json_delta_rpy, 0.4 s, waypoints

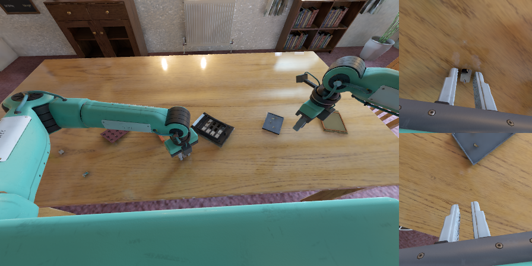R 455 -388 133, 0 0 -100, 53 -85 0, 18. L 420 42 15, 0 0 -100, 52 -85 0, 24. Base. Head -3 54. Camera 127 -6 571, 58 -3 -81, -5 -100 0

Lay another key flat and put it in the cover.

{"right": {"position": {"x": 0.1, "y": 0.1, "z": 0.0}}, "left": {"position": {"x": -0.2, "y": 0.5, "z": 0.5}, "rotation": {"roll": 0.1, "pitch": 0.1, "yaw": 0.0}, "grip": 0.13}}
